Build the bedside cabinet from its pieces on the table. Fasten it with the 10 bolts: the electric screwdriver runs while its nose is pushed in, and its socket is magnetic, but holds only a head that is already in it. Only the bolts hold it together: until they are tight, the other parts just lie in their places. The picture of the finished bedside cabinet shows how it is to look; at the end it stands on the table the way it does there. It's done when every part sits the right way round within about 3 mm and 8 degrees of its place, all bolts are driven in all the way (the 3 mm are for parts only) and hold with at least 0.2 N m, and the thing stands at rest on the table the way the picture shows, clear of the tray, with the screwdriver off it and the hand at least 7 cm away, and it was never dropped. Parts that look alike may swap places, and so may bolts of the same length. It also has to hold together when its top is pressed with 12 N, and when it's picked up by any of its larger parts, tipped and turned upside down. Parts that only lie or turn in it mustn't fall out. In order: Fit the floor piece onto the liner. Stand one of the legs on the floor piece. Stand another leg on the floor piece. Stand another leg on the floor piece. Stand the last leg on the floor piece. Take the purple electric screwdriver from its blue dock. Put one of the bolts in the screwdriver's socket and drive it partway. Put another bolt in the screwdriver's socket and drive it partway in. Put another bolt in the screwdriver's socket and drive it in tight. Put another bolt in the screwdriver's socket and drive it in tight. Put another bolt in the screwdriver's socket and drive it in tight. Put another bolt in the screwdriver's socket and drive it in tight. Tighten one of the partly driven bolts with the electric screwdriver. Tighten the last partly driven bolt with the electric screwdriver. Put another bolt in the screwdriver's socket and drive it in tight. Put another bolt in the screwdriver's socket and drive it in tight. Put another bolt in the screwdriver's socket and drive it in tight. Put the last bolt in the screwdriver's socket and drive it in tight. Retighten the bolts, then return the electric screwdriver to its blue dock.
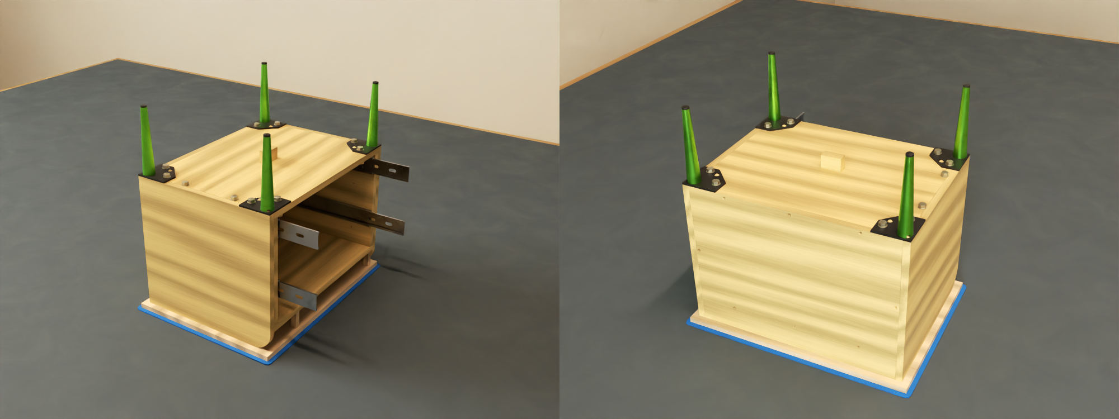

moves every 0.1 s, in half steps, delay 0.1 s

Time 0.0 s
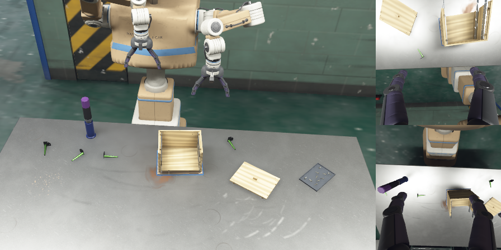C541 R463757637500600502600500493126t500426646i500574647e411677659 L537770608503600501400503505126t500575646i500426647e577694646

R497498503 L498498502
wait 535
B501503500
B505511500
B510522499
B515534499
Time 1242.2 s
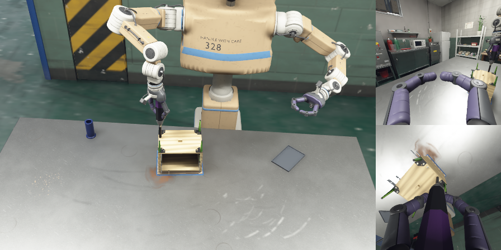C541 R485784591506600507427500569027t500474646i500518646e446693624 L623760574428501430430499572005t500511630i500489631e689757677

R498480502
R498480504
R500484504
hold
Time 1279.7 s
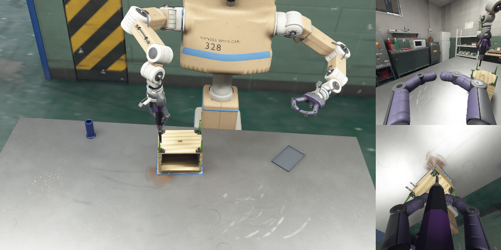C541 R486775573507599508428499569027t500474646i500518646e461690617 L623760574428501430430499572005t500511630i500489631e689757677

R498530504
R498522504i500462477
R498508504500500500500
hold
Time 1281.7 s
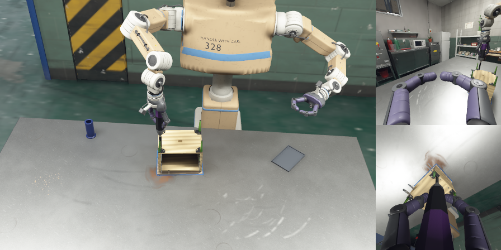C541 R486782573506599508428499569027t500474646i500518646e461694616 L623760574428501430430499572005t500511630i500489631e689757677

R500504502
R500502502
R498502504
R498506504
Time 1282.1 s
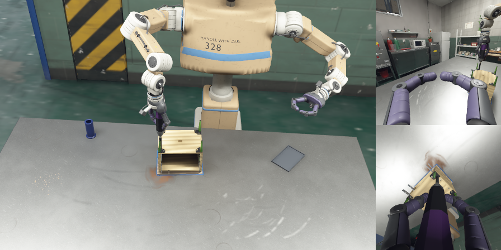C541 R486783573506599508428499569027t500474646i500518646e461695615 L623760574428501430430499572005t500511630i500489631e689757677

R498508504i500462478
R498508502i500463478
R496508504
hold
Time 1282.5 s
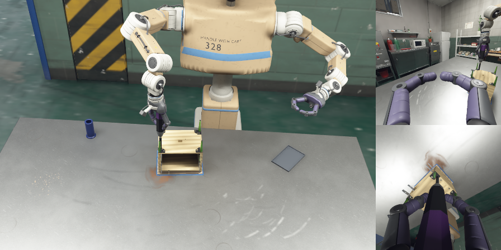C541 R487784573507599508428499569027t500474646i500518645e461695615 L623760574428501430430499572005t500511630i500489631e689757677

hold
R496498504
R498492502
R498486502
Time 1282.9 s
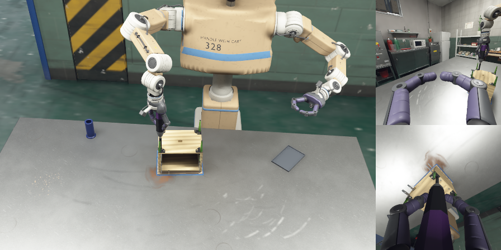C541 R486784573507599508428499569027t500474646i500518645e460696615 L623760574428501430430499572005t500511630i500489631e689757677

R498482504
R498478504i500462478
R498478504
hold
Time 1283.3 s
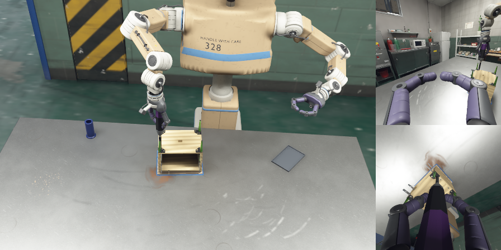C541 R486781573506599508428499569027t500474646i500517646e461694616 L623760574428501430430499572005t500511630i500489631e689757677

hold
hold
hold
hold
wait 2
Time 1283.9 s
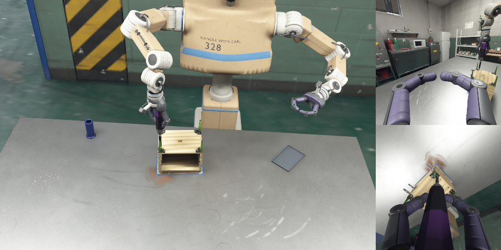C541 R486780573506599508428499569027t500474646i500518646e461693616 L623760574428501430430499572005t500511630i500489631e689757677

R500490504
R498480504
R498468504
R498466506
R498470506
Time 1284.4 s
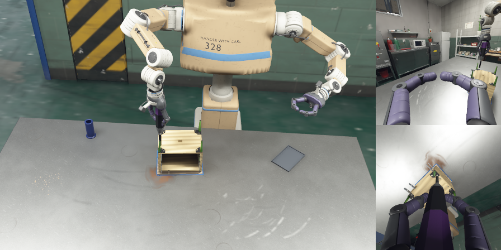C541 R486778573506599508428499569027t500474646i500518646e461692617 L623760574428501430430499572005t500511630i500489631e689757677

R498482504
R498490502
hold
hold
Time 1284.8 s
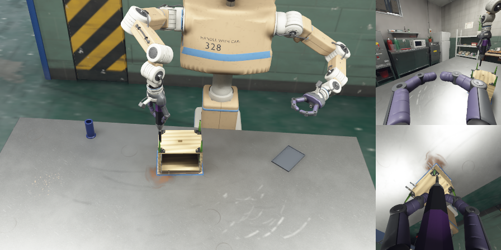C541 R486774574506599508428499569027t500474646i500518646e461690617 L623760574428501430430499572005t500511630i500489631e689757677

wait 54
R499496512500500498500
R497496530
R494496550
R493496568
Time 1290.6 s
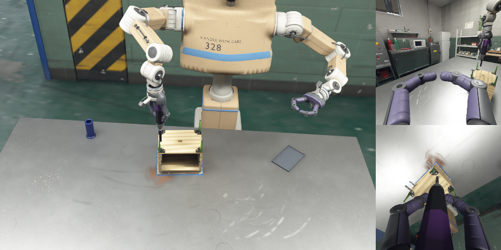C541 R486774576507599508428499569027t500474646i500518646e459690618 L623760574428501430430499572005t500511630i500489631e689757677

R493498572500498498500e447490536
R493498564
R496498544
hold
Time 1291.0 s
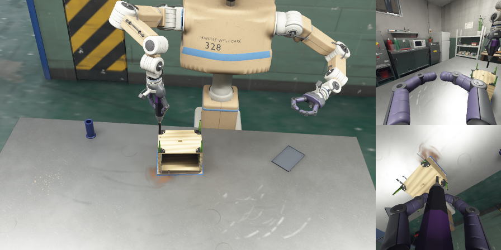C541 R485775589507599507427500569027t500474646i500518646e448688626 L623760574428501430430499572005t500511630i500489631e689757677

R500496506
hold
hold
hold
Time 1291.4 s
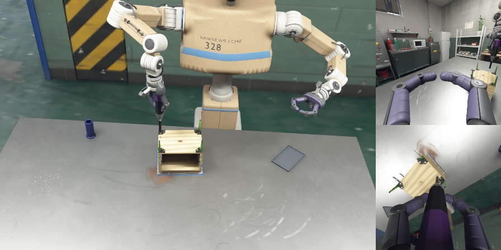C541 R485775591508599508427500569027t500474646i500518646e446688627 L623760574428501430430499572005t500511630i500489631e689757677

hold
hold
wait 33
R498500502
R498516502
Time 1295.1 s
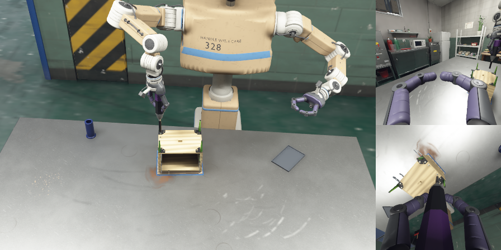C541 R485775591508599508427500569027t500474646i500518646e446688627 L623760574428501430430499572005t500511630i500489631e689757677

R498528502
R500528502
R498522502
hold
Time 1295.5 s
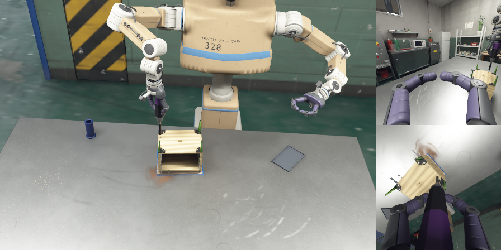C541 R485780591508599508427500569027t500474646i500518646e446691625 L623760574428501430430499572005t500511630i500489631e689757677

hold
R500494502
hold
R500496502
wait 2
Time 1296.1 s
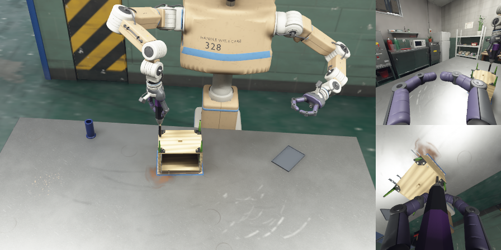C541 R485782591508599508427500569027t500474646i500518646e446692625 L623760574428501430430499572005t500511630i500489631e689757677

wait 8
R500498502
R500502504
R500504504
R498502502
R498502502
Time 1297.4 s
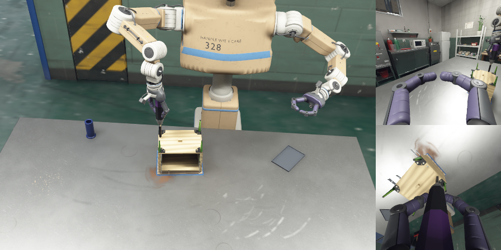C541 R485783591508599508427500569027t500474646i500518646e446693625 L623760574428501430430499572005t500511630i500489631e689757677

R498502504
R500506502
R500508502
R498508502i500463479
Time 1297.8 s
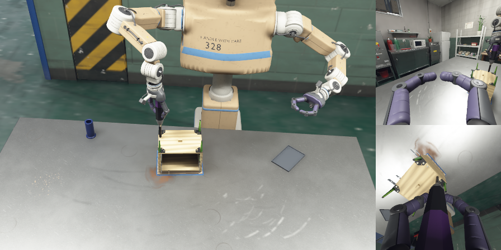C541 R485783591508599508427500569027t500474646i500518646e446693624 L623760574428501430430499572005t500511630i500489631e689757677

R498508504
hold
R496504504
R496498504
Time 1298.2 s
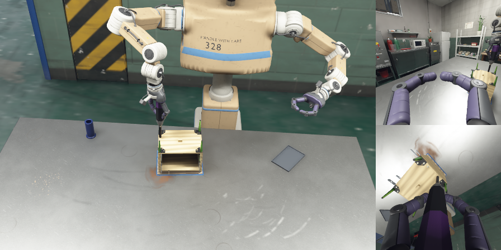C541 R485784591508599508427500569027t500474646i500518645e446694624 L623760574428501430430499572005t500511630i500489631e689757677

R496492504
R498488504
R500484504
R500482502i500462478
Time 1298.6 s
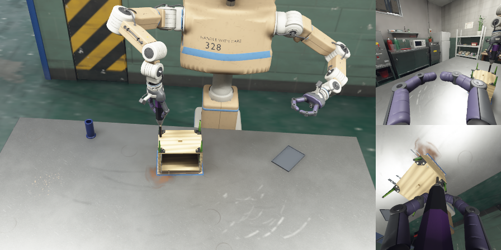C541 R485783591508599508427500569027t500474646i500518646e446693625 L623760574428501430430499572005t500511630i500489631e689757677

R500482502
hold
R500492504
hold
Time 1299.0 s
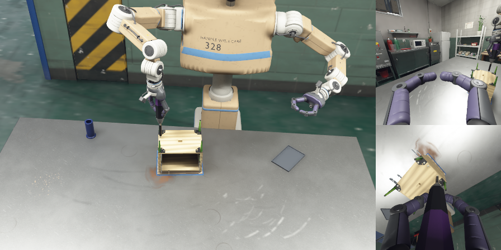C541 R485781591508599508427500569027t500474646i500518646e446692625 L623760574428501430430499572005t500511630i500489631e689757677

hold
R498496502
hold
hold
hold
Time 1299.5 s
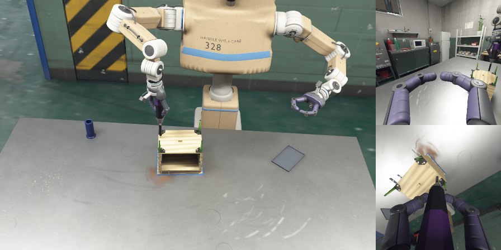C541 R485781591508599508427500569027t500474646i500518646e446692625 L623760574428501430430499572005t500511630i500489631e689757677

R498490502
R500478502
R500468502
R500466504
R500470502498502502500
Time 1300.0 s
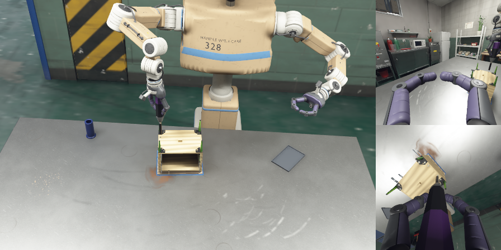C541 R485778591508599508427500569027t500474646i500518646e446690626 L623760574428501430430499572005t500511630i500489631e689757677

hold
R500490502500500500500
hold
hold
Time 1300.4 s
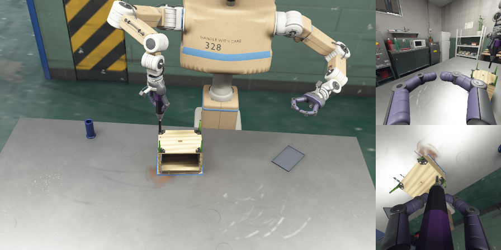C541 R485774591507599507428500569027t500474646i500518646e447689626 L623760574428501430430499572005t500511630i500489631e689757677

hold
hold
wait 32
R498496504
R498510504
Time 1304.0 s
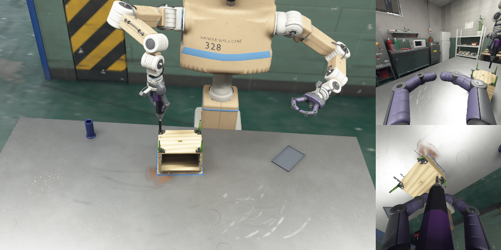C541 R485774591507599508428500569027t500474646i500518646e447689626 L623760574428501430430499572005t500511630i500489631e689757677

R496526504
R496530504
R496524504
R498510504
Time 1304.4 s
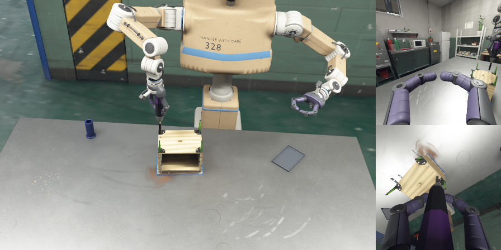C541 R485779591507599508428500569027t500474646i500518646e446691625 L623760574428501430430499572005t500511630i500489631e689757677

R500502504
hold
hold
Re498514496
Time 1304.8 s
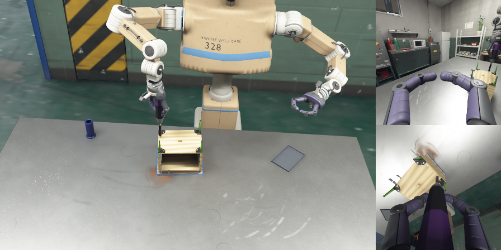C541 R485781592507599508428500569027t500474646i500518646e446693625 L623760574428501430430499572005t500511630i500489631e689757677

hold
R498496502
hold
hold
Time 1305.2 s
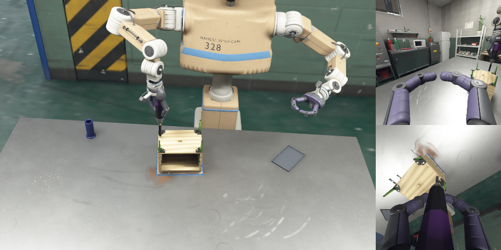C541 R485781591507599508428500569027t500474646i500518646e445694625 L623760574428501430430499572005t500511630i500489631e689757677

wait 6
R498500504
R498506504
R498508502
R500504502
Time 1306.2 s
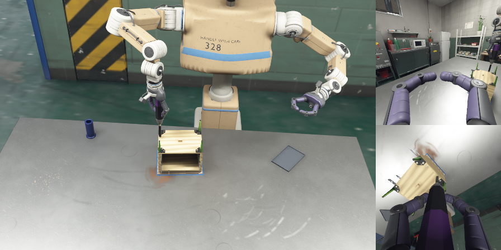C541 R485783592507599508428500569027t500474646i500518646e445695625 L623760574428501430430499572005t500511630i500489631e689757677

R500502502
R500504504
R498508502
R498508502
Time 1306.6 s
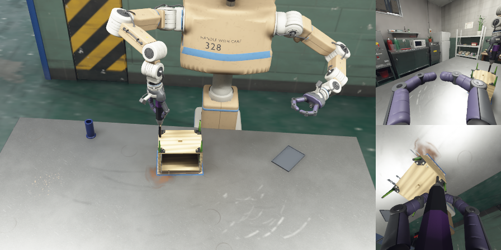C541 R485783591507599508428500569027t500474645i500518646e445696624 L623760574428501430430499572005t500511630i500489631e689757677

R498508502i500463479
R498508504
Ri500462478
R496502504i500463479
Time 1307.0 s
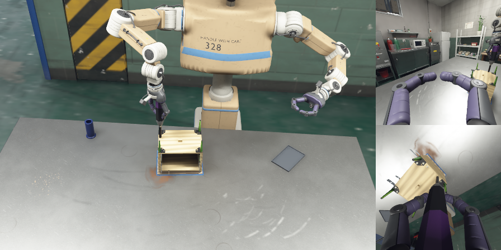C541 R485784591507599508427500569027t500474645i500518646e445696624 L623760574428501430430499572005t500511630i500489631e689757677

R496496504
R498490504
R498484502
R498482502i500462478
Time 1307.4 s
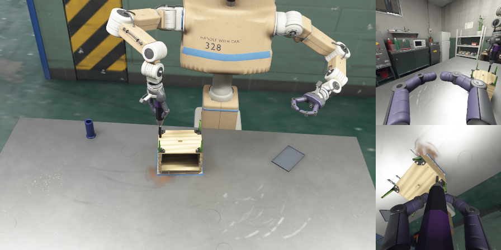C541 R485783591507599508428500569027t500474646i500518646e445696624 L623760574428501430430499572005t500511630i500489631e689757677

R500478502e506484502
R500484504
hold
hold
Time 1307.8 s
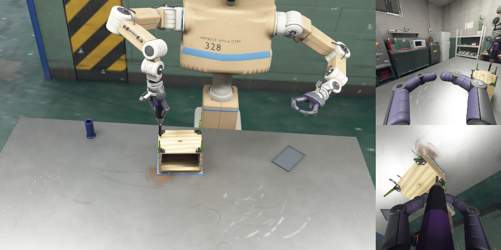C541 R485781591507599508428500569027t500474645i500518646e445694625 L623760574428501430430499572005t500511630i500489631e689757677

R498494502
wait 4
R500490502
R498478502
R498468502e510478504
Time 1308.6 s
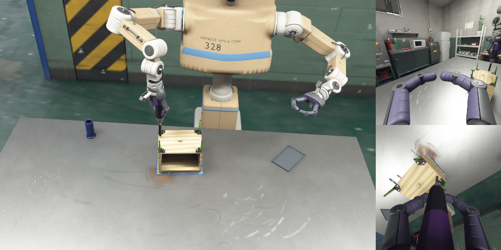C541 R485781591507599508428500569027t500474645i500518646e445693625 L623760574428501430430499572005t500511630i500489631e689757677

R500466502
R500472502502500500500
hold
R498492502
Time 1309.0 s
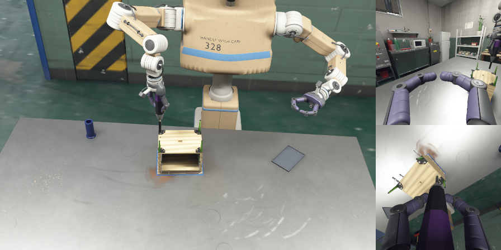C541 R485775591507599508428500569027t500474645i500518646e446690626 L623760574428501430430499572005t500511630i500489631e689757677

hold
hold
hold
hold
hold
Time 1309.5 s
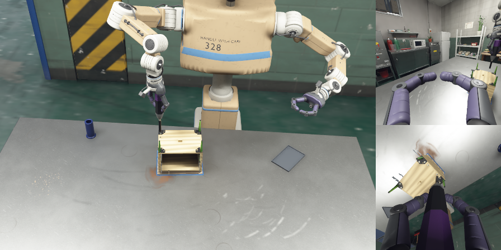C541 R485775591507599509428499569027t500474645i500518646e447689626 L623760574428501430430499572005t500511630i500489631e689757677

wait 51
Ri500462477
R500494490
R501494474
R502494456
R502494446498502500500e549496470
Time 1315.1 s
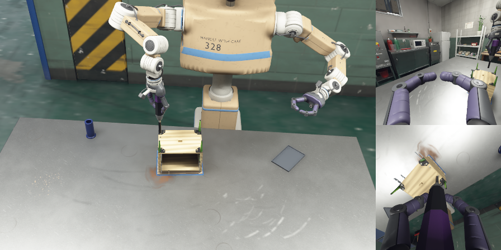C541 R485774588507599509428499569027t500474645i500518646e448689625 L623760574428501430430499572005t500511630i500489631e689757677

R502494450
R502494462
R501494480
hold
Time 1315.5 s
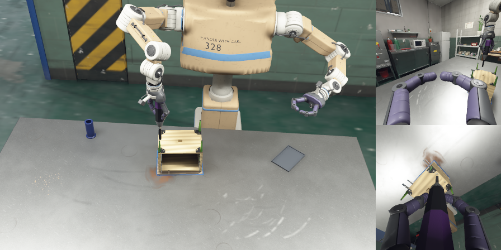C541 R486774578507599508428499570027t500474646i500518646e457689620 L623760574428501430430499572005t500511630i500489631e689757677

hold
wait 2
R498496502
hold
hold
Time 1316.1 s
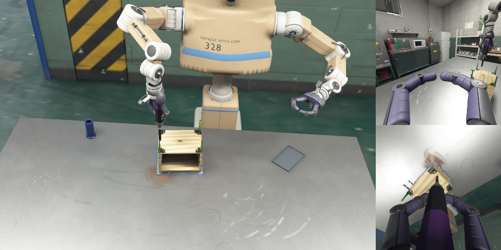C541 R486774577507599508428500570027t500474645i500518646e457689619 L623760574428501430430499572005t500511630i500489631e689757677

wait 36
R498502504
R498520506
R498532508
R498532506
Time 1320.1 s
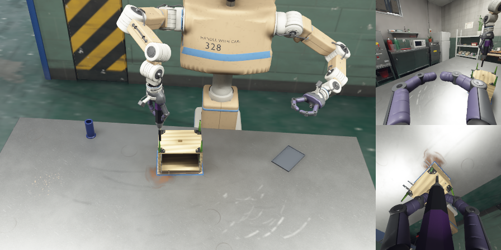C541 R486776577507599508428500570027t500474645i500518646e457690619 L623760574428501430430499572005t500511630i500489631e689757677

R500518504500500500500
R500506504
hold
hold
